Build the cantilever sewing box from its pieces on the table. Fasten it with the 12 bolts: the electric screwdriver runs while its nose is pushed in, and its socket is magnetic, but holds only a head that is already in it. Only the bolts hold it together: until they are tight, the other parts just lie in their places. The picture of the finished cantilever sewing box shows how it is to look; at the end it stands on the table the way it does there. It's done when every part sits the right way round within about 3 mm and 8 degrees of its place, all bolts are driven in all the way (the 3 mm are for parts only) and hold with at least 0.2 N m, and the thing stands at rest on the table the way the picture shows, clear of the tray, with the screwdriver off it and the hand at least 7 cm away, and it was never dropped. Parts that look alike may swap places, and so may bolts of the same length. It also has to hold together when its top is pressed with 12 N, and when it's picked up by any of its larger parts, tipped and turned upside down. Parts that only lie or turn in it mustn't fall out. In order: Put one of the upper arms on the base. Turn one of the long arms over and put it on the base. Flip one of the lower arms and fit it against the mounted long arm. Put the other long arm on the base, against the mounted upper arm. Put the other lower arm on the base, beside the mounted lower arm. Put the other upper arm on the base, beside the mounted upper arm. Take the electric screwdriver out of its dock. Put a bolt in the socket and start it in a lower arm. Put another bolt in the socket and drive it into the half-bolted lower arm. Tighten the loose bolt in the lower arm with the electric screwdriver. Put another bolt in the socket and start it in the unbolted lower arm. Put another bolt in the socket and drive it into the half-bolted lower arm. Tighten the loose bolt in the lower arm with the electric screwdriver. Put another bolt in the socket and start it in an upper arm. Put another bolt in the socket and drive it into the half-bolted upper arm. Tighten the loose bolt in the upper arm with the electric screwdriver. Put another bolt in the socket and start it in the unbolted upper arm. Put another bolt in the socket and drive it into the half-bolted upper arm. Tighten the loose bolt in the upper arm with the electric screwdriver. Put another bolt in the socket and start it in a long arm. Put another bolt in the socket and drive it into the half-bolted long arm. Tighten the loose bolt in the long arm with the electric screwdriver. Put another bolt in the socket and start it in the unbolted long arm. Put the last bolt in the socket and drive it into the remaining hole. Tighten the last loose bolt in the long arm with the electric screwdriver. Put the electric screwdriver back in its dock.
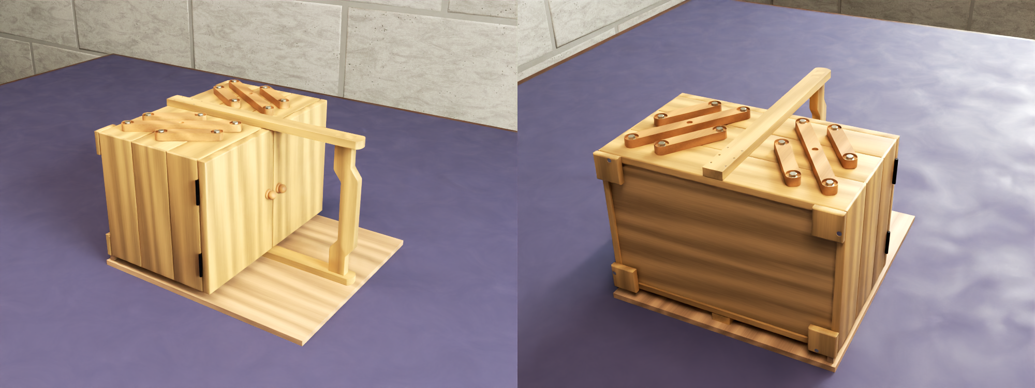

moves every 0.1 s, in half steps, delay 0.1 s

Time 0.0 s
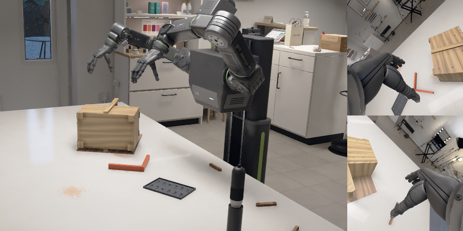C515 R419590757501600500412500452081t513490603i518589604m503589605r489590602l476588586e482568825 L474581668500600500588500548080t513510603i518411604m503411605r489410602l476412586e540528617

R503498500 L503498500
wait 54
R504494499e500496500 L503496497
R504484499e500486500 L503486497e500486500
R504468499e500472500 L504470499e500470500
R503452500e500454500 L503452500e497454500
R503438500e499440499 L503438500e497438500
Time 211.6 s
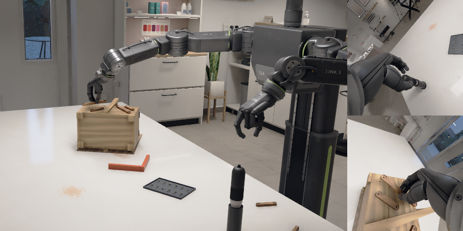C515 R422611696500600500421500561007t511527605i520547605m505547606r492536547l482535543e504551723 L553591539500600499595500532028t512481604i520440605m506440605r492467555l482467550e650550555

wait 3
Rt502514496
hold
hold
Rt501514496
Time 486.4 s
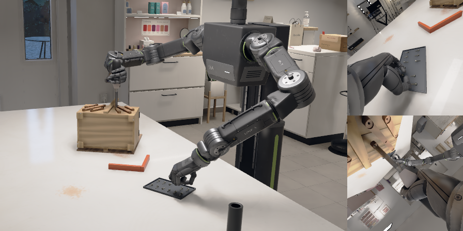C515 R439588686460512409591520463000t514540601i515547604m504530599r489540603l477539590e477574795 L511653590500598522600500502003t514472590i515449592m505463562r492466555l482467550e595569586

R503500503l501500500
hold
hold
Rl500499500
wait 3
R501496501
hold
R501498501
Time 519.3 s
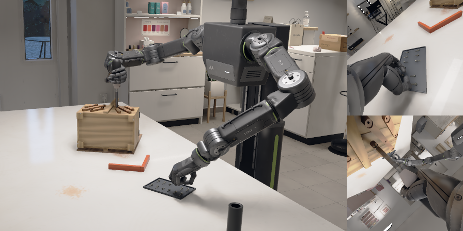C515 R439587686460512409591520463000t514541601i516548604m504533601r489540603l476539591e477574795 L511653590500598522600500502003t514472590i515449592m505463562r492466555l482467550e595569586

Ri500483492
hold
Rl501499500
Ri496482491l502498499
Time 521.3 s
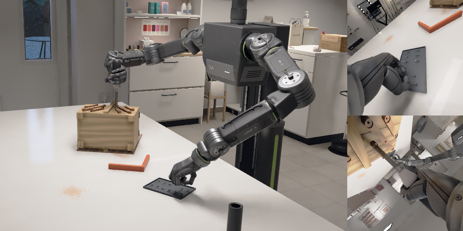C515 R439587686460512409591520463000t514541601i517547604m504533601r489540603l477539590e477574795 L511653590500598522600500502003t514472590i515449592m505463562r492466555l482467550e595569586

hold
Ri501484493
Ri502484493l501499500 L501498501500504500500
Rt503514493l500499500 L500498503500508500500
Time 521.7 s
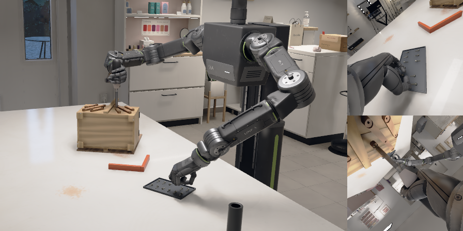C515 R439587686460512409591520463000t514541601i515548604m504533601r489540603l477539590e477574795 L511653590500598522600500502003t514472590i515449592m505463562r492466555l482467550e595569586

L499500501500518500500
L497500500500526500500
Rl501499500 L496498501500536500500
L494498503500544500500
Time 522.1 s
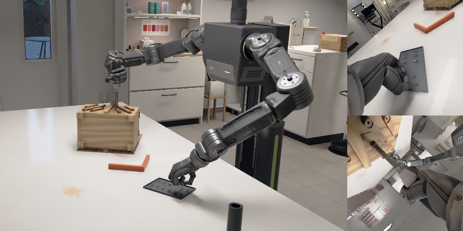C515 R439587686460512409591520463000t514541601i515548604m504533601r489540603l476539591e477574795 L511653590503598522599499489003t514472590i515449592m505463562r492466555l482467550e594571587

L493498504500548500500
L493498504501548501500
L493498501500548500500
L493498501500550500500
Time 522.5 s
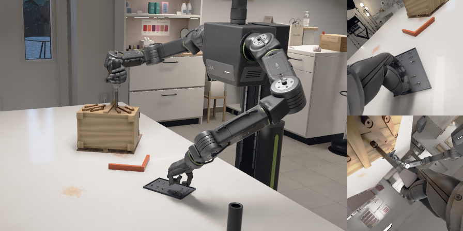C515 R439587686460512409591520463000t514541601i515548604m504533601r489540603l476539591e477574795 L509653590508598520593500463003t514472590i515449592m505463562r492466555l482467550e588574587

L493498501500550500500
Rt502513494l501499499 L494498503500550500500
L494498503500548500500
L494498503500548500500
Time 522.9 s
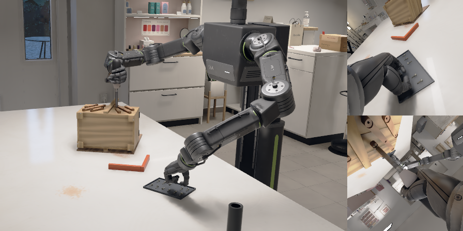C515 R439587686460512409591520463000t514541601i515548604m504533600r489540603l477539590e477574795 L508653590514598517579500438003t514472590i515449592m505463562r492466555l482467550e581577589

Ri502483492l500499500 L494498503500546500500e443506510
L494496503500540500500
Rt502513494l499499500 L496496504500532500500
Ri499483492 L497496503500522500500
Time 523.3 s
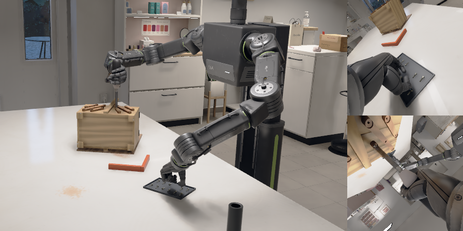C515 R439587686460512409591520463000t514541601i518547604m504533600r489540603l476540591e477574795 L507653590517597514562500422003t514472590i515449592m505463562r492466555l482467550e573578590

L500498503500514500500
Rl500498499
hold
Ri497484492l501498499
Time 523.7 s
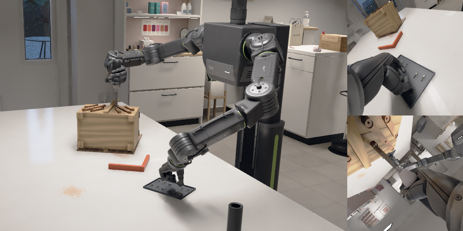C515 R439587686460512409591520463000t514541601i520546604m504533600r489540603l477540591e477574795 L507653590518597513557500418003t514472590i515449592m505463562r492466555l482467550e571579590

hold
L503498500
hold
Rt502514494i499484492
hold
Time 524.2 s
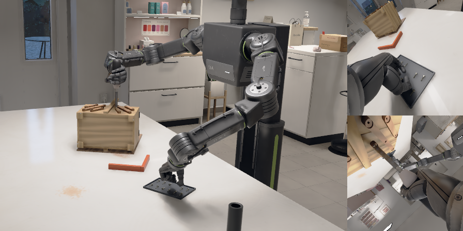C515 R439587686460512409591520463000t514541601i519546604m504532600r489540603l477539590e477574795 L507653590518597513557500418003t514472590i515449592m505463562r492466555l482467550e571579590

hold
Ri498484492
Rt502514493
Rm500499500
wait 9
Rm500499499
hold
hold
hold
hold
hold
Rt503514494
hold
hold
hold
Rt503515493
hold
L504500502
L506504503
L510506505
L511506506
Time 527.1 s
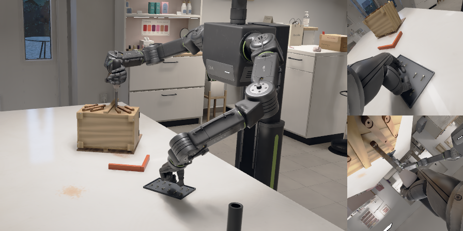C515 R439587686460512409591520463000t514541601i518546604m504532600r489540603l477539590e477574795 L508654590518597513557500418003t514472590i515449592m505463562r492466555l482467550e571579590

L511506506
L511506506499498501500
L511506506
L511506506
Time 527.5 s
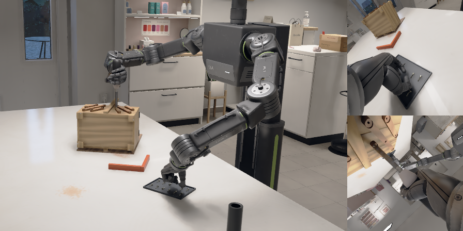C515 R439587686460512409591520463000t514541601i518546604m504532600r489540603l477539590e477574795 L509655591518598513558500418003t514472590i515449592m505463562r492466555l482467550e573579590

L510506507
L508506506
L507506504
L506506503
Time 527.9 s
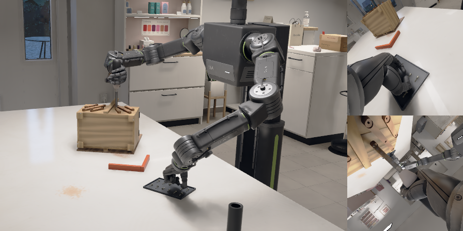C515 R439587686460512409591520463000t514541601i518546604m504532600r489540603l477539590e477574795 L510656592518598513558500418003t514472590i515449592m505463562r492466555l482467550e574579590

L504508502
L504508502
L504510502
Rm500499499 L503508503
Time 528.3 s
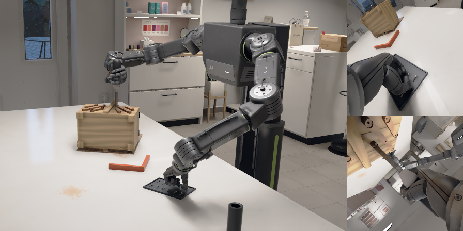C515 R439587686460512409591520463000t514541601i518546604m504532600r489540603l477539590e477574795 L511658592518598513558500418003t514472590i515449592m505463562r492466555l482467550e574580591

L501506501
L501504501
L501504501
hold
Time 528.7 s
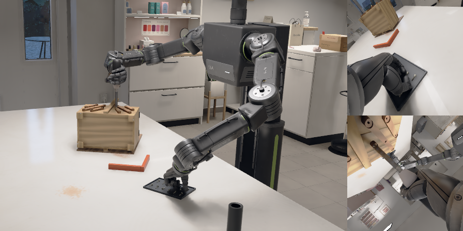C515 R439587686460512409591520463000t514541601i518546604m504532600r489540603l477539590e477574795 L511659592518598513558500418003t514472590i515449592m505463562r492466555l482467550e573581591

L501502501
L503502500
L503502500
L503504500t501500501
L501498501
hold
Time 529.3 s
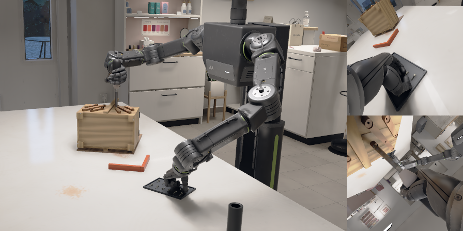C515 R439587686460512409591520463000t514541601i518546604m504532600r489540603l477539590e477574795 L511659592518598513558500418002t515471590i515449591m505463562r492466555l482467550e573581591

Lt500501501
Lt500501501
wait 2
L503500500
L503504500t500501501
Lt500499500i500501500
Lt500497499i501503499m500500499r500500499l500500499
Lt500495498i501506498m500500497r500500497l500500498
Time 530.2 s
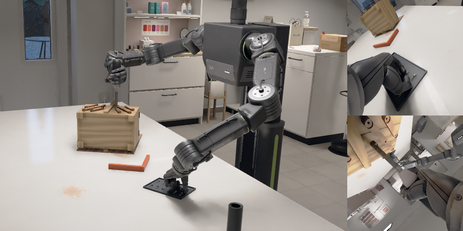C515 R439587686460512409591520463000t514541601i518546604m504532600r489540603l477539590e477574795 L511659592518598513558500418002t515471590i515449591m505463562r492466555l482467550e573581591

Rl500499500 Lt500495498i501505498l501500498
L501502501t500496499m500500497l501500498
Li500502499m500500497r500500498l501500498
Li500502500r500500498l500500498
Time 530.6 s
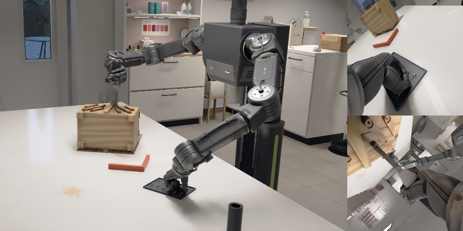C515 R439587686460512409591520463000t514541601i518546604m504532600r489540603l477540591e477574795 L511660592518598513558500418000t515466588i516454590m505463558r492466552l483467547e573581591

Lt500497500i500503500m500500497r500500498l500500498
Lr500500498l500500498
Lm500500498r500500498
Lt501496499i501504499m500500498r500499498l500499498
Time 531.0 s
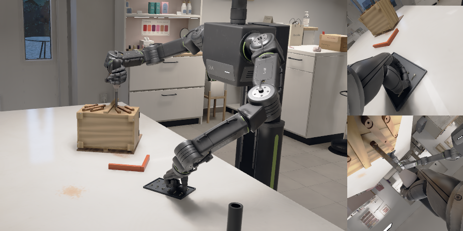C515 R439587686460512409591520463000t514541601i518546604m504532600r489540603l477540591e477574795 L511660592518598513558500418000t515466589i516455590m506463555r492466550l482467545e573581591

Lt500497499i500503499m500499498
Lt500498499i500502499m500499500l500499500
hold
Lm500500502r500499501
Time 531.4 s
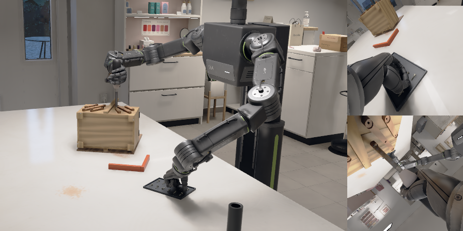C515 R439587686460512409591520463000t514541601i518546604m504532600r489540603l477540591e477574795 L511660592518598513558500418000t515466589i516455590m506463554r492465548l482466544e573581591

Rl501498499 Ll500500501
L503496500t500498500r500500501
L503490500
L503486500
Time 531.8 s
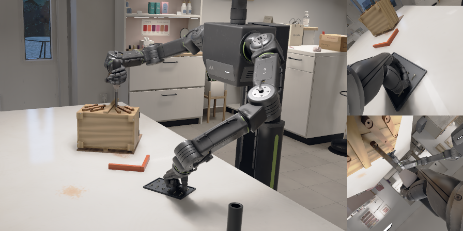C515 R439587686460512409591520463000t514541601i518546604m504532600r489540603l477539590e477574795 L511659592518598513558500418000t515466589i516455591m506463555r492465550l482466545e573581591

L501482501t500497499i500503499
L501480501i501504498r500500499
L501482501t501496498i501505498m500500499l500500499
Lt501495498r500499498
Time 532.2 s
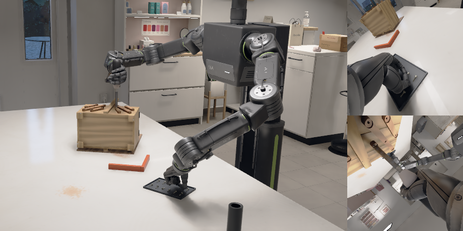C515 R439587686460512409591520463000t514541601i518546604m504532600r489540603l477539590e477574795 L511656592518598513558500418000t515466590i516455591m506463555r492465549l482466545e574580590

Lm500500498
Ll500499499
hold
Rl500499500 Li501505497r499500499
hold
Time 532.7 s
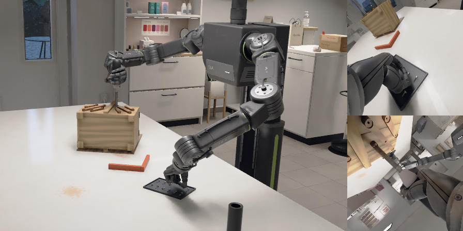C515 R439587686460512409591520463000t514541601i518546604m504532600r489540603l477539590e477574795 L511656592518598513558500418000t515466590i516455591m506463553r492464548l482465543e575580590

hold
Lt500495497
hold
hold
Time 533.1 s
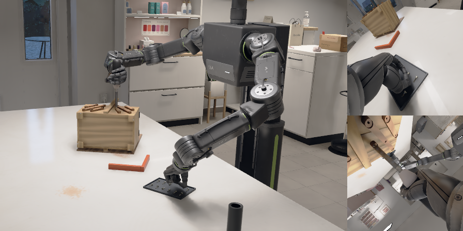C515 R439587686460512409591520463000t514541601i518546604m504532600r489540603l477539591e477574795 L511656592518598513558500418000t515466590i516455591m506463553r491464547l481465543e575580590

hold
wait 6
Lt501495497
hold
hold
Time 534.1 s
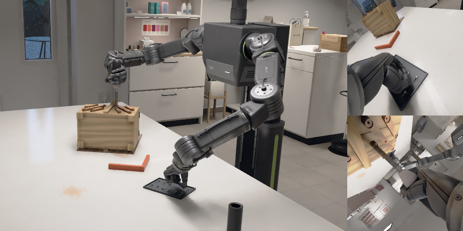C515 R439587686460512409591520463000t514541601i518546604m504532600r489540603l477539590e477574795 L511656592518598513558500418000t515466590i516455591m506463553r491464547l481465543e575580590

hold
hold
hold
hold
Rl501498499
hold
hold
hold
hold
hold
hold
hold
hold
hold
Rl500499500
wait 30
Rl501498499
hold
hold
hold
hold
hold
hold
hold
hold
Rl500499500
Li500504498
hold
hold
hold
